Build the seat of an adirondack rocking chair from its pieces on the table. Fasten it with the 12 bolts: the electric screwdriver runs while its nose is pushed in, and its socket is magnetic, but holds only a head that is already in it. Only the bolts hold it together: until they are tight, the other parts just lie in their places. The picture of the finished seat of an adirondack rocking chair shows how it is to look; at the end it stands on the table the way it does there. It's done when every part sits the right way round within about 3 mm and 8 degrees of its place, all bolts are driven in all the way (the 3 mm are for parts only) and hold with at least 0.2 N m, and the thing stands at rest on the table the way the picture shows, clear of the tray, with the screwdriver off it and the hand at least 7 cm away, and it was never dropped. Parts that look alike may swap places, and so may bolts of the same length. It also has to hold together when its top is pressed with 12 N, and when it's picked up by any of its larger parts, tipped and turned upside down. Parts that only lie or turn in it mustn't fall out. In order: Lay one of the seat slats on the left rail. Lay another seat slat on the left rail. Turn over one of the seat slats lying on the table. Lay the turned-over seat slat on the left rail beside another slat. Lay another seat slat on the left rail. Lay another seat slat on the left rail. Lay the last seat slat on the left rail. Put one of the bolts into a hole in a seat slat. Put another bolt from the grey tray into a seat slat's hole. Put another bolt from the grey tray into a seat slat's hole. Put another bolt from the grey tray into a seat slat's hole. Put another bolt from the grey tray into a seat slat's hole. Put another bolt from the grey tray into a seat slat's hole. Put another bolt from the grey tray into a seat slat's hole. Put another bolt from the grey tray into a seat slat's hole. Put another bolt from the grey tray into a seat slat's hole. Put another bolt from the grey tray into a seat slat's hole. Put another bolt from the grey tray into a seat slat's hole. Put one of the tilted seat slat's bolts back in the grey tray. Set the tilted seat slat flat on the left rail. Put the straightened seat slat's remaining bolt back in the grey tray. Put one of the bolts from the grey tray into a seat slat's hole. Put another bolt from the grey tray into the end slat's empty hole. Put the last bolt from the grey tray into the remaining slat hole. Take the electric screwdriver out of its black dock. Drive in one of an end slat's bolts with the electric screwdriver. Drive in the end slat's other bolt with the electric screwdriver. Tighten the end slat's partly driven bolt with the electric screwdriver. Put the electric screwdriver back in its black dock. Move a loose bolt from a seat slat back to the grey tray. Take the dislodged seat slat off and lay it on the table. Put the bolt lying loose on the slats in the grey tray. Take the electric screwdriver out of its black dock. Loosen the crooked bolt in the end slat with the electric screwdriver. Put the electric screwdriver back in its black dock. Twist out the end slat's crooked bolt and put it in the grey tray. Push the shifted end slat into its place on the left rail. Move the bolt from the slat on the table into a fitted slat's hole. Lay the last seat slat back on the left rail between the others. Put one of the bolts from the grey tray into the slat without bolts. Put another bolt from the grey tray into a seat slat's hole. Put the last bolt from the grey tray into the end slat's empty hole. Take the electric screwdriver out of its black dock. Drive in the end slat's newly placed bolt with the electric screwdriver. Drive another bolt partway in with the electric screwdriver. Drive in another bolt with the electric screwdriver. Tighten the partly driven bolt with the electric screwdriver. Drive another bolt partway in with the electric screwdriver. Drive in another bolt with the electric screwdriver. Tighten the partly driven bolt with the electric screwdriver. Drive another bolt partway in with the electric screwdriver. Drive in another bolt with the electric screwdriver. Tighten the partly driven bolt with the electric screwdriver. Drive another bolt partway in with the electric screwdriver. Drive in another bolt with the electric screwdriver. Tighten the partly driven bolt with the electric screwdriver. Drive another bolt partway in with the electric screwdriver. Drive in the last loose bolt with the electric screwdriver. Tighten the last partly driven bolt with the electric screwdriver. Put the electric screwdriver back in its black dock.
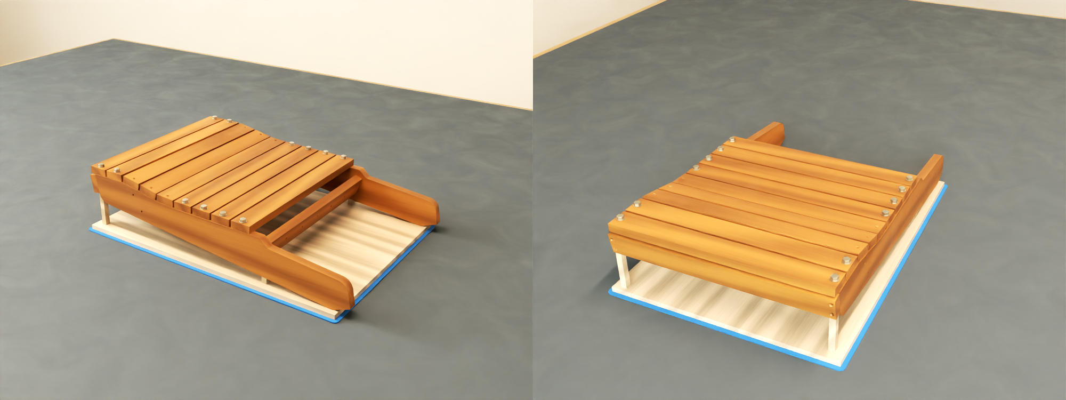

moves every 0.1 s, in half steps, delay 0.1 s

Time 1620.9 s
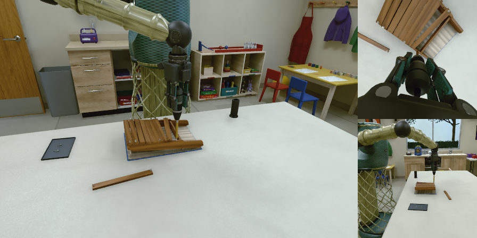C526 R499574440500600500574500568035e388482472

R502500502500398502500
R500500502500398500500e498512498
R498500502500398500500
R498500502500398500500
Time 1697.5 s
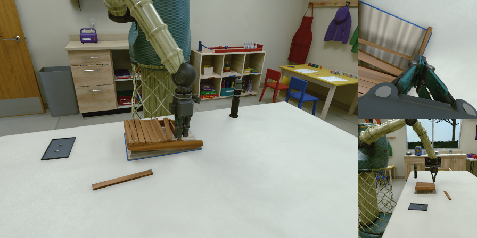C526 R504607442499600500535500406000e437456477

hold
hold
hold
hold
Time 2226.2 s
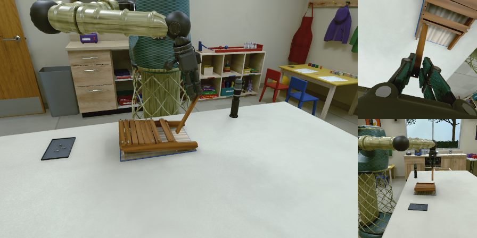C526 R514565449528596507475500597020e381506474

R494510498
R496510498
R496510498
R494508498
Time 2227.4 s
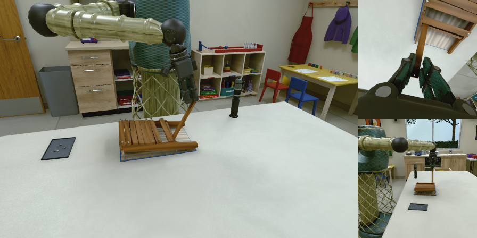C526 R511570448528596507475500597020e379508474

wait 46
R502502502
R502504502
R500504500
R498504500
R498504500
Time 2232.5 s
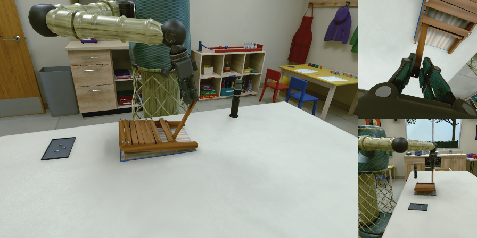C526 R511571448528596507475500597020e379508474

R498504500
R498504498
R498506500
R498504500
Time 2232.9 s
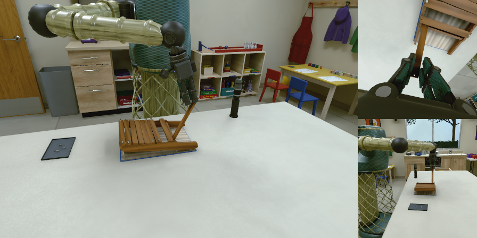C526 R511572448528596507475500597020e378509475

R498504500
R498504498
R498506500
R498504500
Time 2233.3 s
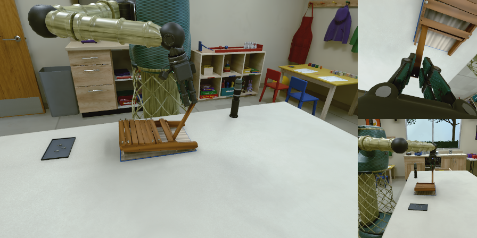C526 R510573448528596507475500597020e378509475

R498502500
hold
hold
hold
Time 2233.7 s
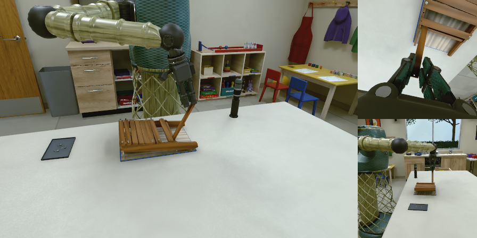C526 R510574448528596507475500597020e378510475

hold
hold
hold
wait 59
R496498500502500496500
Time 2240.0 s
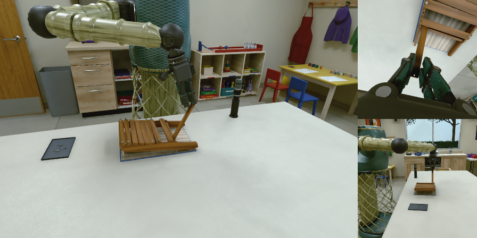C526 R510574448528596507475500597020e378510475

R492496498502500494500
R490496497502500492500
R490496497502500494500
R490498499502500494500
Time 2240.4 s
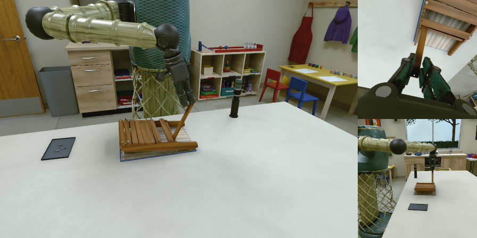C526 R508573447532594508475500597020e375511476

R492496498502500494500
R490496499502500492500
R490496499502500492500
R490498499502500494500
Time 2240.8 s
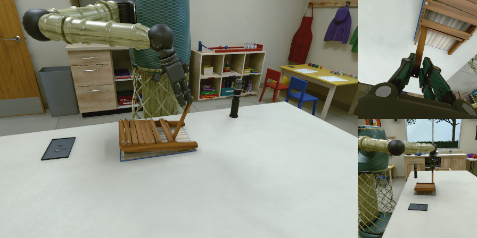C526 R506572447537592509475501597020e370513477

R490498497502500494500
R492498497503500492500
R490498497503500492500
R490498499502500494500
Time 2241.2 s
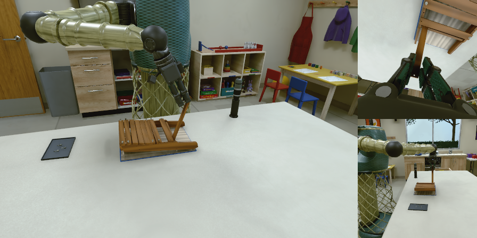C526 R503572446542590511475500597020e366515479

R490498499502500494500e483516509
R492498498502500494500
R494498498502500494500
R496498498
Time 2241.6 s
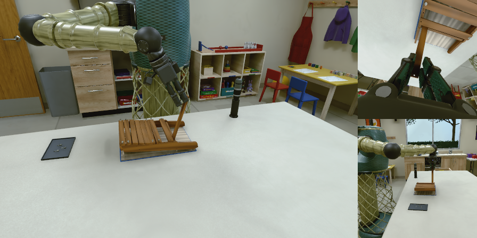C526 R501572446546588512475500597020e363518481

hold
hold
hold
hold
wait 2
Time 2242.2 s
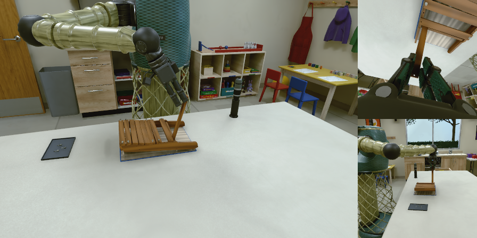C526 R501571445547587512475500597020e362518482

hold
hold
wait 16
R498500500500500498500
R492498498502500496500
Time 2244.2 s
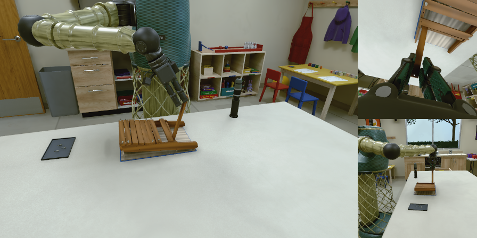C526 R501571445547587512475500597020e362518482

R490498497502498494500
R490500497502498494500
R494500498502500496500
hold
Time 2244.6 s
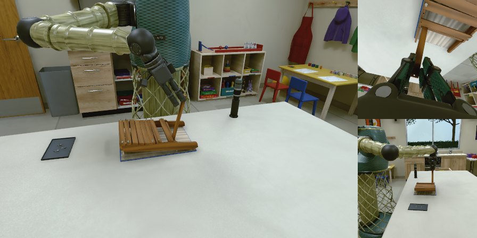C526 R499571445551585514474500597020e359520483

hold
hold
hold
hold
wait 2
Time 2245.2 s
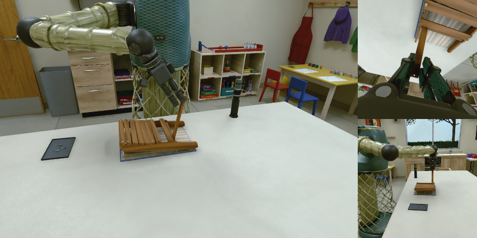C526 R499571445551585514474500597020e358520483

hold
hold
hold
hold
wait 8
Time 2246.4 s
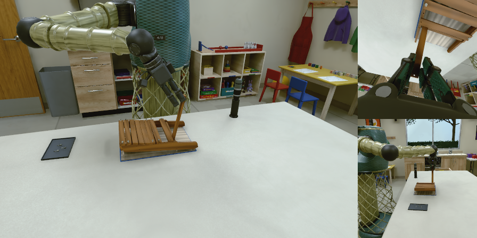C526 R499571445551585514474500597020e358520484

hold
hold
hold
hold
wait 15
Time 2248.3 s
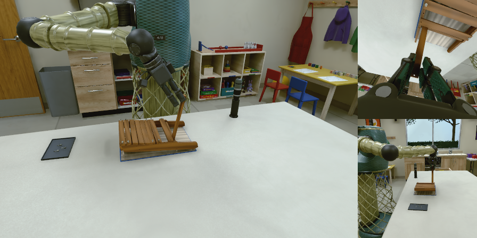C526 R499571445551585514474500597020e358520484

hold
hold
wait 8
R498500500500500498500
R494500498500500496500
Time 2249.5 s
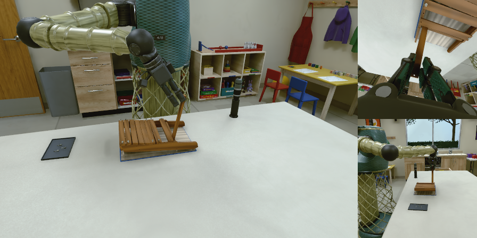C526 R499571445551585514474500597020e358520484

R492500498502502496500
R492500498502502496500
hold
R500500500500500500500
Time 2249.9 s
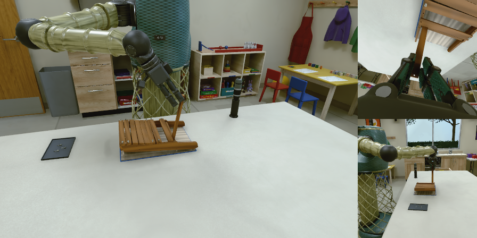C526 R497571444554583514475500597020e356522485

hold
hold
hold
hold
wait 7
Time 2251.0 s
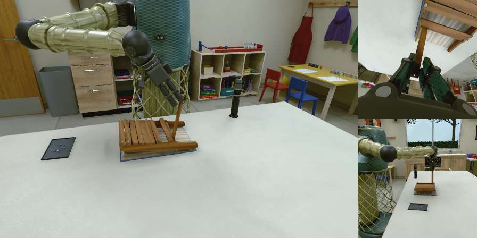C526 R497571444554583514474500597020e356522485

hold
hold
hold
hold
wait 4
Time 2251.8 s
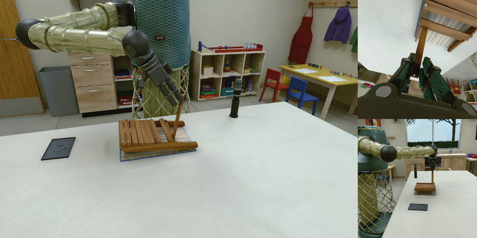C526 R497571444554583514474500597020e356522485

hold
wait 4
R496500500500500498500
R494500498
R492500498502500496500
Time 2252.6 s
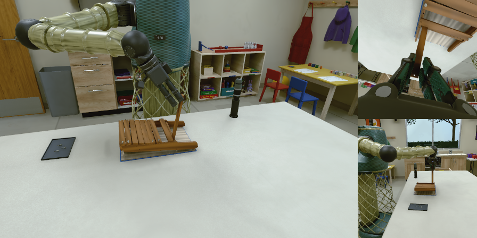C526 R497571444555583514474500597020e356522485

R492500498502500496500
R496500498
hold
hold
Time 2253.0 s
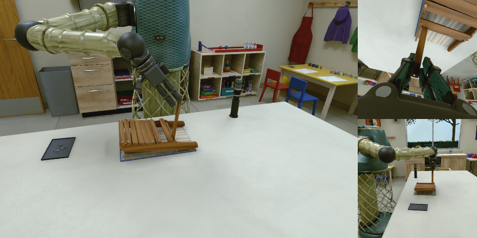C526 R495571444557581515474500597020e354523487

hold
hold
hold
hold
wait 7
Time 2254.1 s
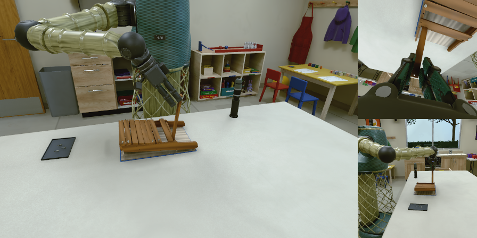C526 R496571444557581515474500597020e354523486

hold
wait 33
R498502500500500500500
R496502500500500498500
R494502498502500496500
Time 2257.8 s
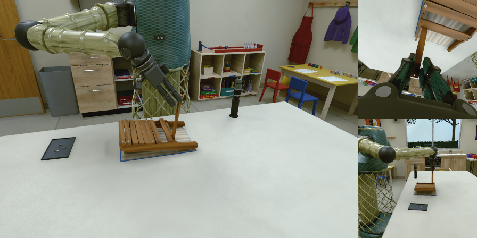C526 R495571444557581515474500597020e354523486

R492502498502500496500
R494500498
R498500500500500500500
hold
